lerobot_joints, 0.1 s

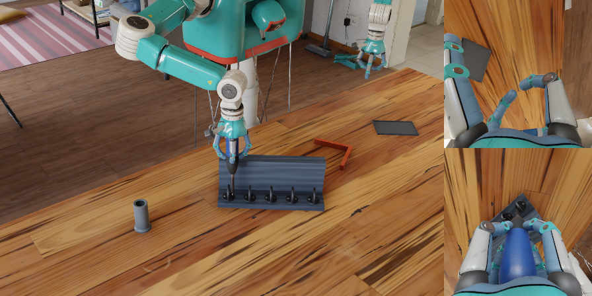R joints 46 83 -62 103 86 -72 -107, 405 -451 929, 0 1 -100, -75 66 0, 28, tips 0 -20 123, 20 0 123, 0 21 123, -21 0 122. L joints 87 77 -112 126 -99 55 -89, 344 328 931, 0 0 -100, -90 -43 0, 10, tips 0 12 111, 96 0 108, 0 -12 111, -93 0 111. Torso joints 522. Base. Camera 1241 -1269 1702, -62 57 -54, 68 73 0
{"right_j1.pos": 46.4, "right_j2.pos": 82.7, "right_j3.pos": -62.0, "right_j4.pos": 103.3, "right_j5.pos": 85.6, "right_j6.pos": -71.8, "right_j7.pos": -106.9, "right_grip.pos": 22, "right_thumb_x.pos": 0.0, "right_thumb_y.pos": -20.2, "right_thumb_z.pos": 122.9, "right_index_x.pos": 20.0, "right_index_y.pos": 0.0, "right_index_z.pos": 122.5, "right_middle_x.pos": 0.0, "right_middle_y.pos": 21.0, "right_middle_z.pos": 122.7, "right_ring_x.pos": -21.5, "right_ring_y.pos": 0.0, "right_ring_z.pos": 122.0, "left_j1.pos": 86.8, "left_j2.pos": 77.4, "left_j3.pos": -111.9, "left_j4.pos": 125.8, "left_j5.pos": -99.2, "left_j6.pos": 55.0, "left_j7.pos": -89.4, "left_grip.pos": 8, "left_thumb_x.pos": 0.0, "left_thumb_y.pos": 12.1, "left_thumb_z.pos": 110.9, "left_index_x.pos": 95.8, "left_index_y.pos": 0.0, "left_index_z.pos": 108.4, "left_middle_x.pos": 0.0, "left_middle_y.pos": -11.7, "left_middle_z.pos": 110.9, "left_ring_x.pos": -93.4, "left_ring_y.pos": 0.0, "left_ring_z.pos": 111.1, "t1.pos": 522.2, "forward.pos": 0.0, "left.pos": 0.0, "turn_left.pos": 0.0}

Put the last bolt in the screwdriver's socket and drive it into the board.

{"right_j1.pos": 46.3, "right_j2.pos": 82.9, "right_j3.pos": -62.0, "right_j4.pos": 103.7, "right_j5.pos": 85.5, "right_j6.pos": -71.7, "right_j7.pos": -106.6, "right_grip.pos": 10, "right_thumb_x.pos": 1.0, "right_thumb_y.pos": 11.7, "right_thumb_z.pos": 100.9, "right_index_x.pos": -22.0, "right_index_y.pos": -3.0, "right_index_z.pos": 86.5, "right_middle_x.pos": 2.0, "right_middle_y.pos": -21.0, "right_middle_z.pos": 87.3, "right_ring_x.pos": 18.5, "right_ring_y.pos": -3.0, "right_ring_z.pos": 90.0, "left_j1.pos": 86.7, "left_j2.pos": 77.4, "left_j3.pos": -111.9, "left_j4.pos": 125.8, "left_j5.pos": -99.3, "left_j6.pos": 55.0, "left_j7.pos": -89.4, "left_grip.pos": 8, "left_thumb_x.pos": 0.0, "left_thumb_y.pos": 12.2, "left_thumb_z.pos": 110.6, "left_index_x.pos": 95.9, "left_index_y.pos": 0.0, "left_index_z.pos": 108.3, "left_middle_x.pos": 0.0, "left_middle_y.pos": -11.6, "left_middle_z.pos": 111.0, "left_ring_x.pos": -96.5, "left_ring_y.pos": 0.0, "left_ring_z.pos": 108.0, "t1.pos": 522.3, "forward.pos": 0.1, "left.pos": 0.0, "turn_left.pos": 0.0}
